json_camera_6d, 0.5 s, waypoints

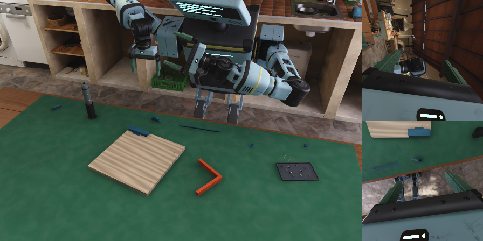R -162 -226 1313, 1 80 60, -96 -16 23, 110. L -37 -276 1084, -93 -36 -5, 34 -80 -50, 110. Base. Camera 889, -1 -80 -60
{"right": {"position": [-0.162, -0.226, 1.313], "rotation": [-0.280, 0.582, -0.763, -0.960, -0.159, 0.232], "gripper": 0.110}, "left": {"position": [-0.037, -0.276, 1.084], "rotation": [-0.145, 0.482, -0.864, 0.338, -0.797, -0.501], "gripper": 0.110}, "base": [0.000, 0.000, 0.000]}

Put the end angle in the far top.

{"right": {"position": [-0.162, -0.226, 1.313], "rotation": [-0.280, 0.582, -0.763, -0.960, -0.159, 0.231], "gripper": 0.110}, "left": {"position": [-0.014, -0.318, 1.185], "rotation": [-0.275, -0.448, -0.850, 0.606, -0.768, 0.209], "gripper": 0.110}, "base": [0.000, 0.000, 0.000]}
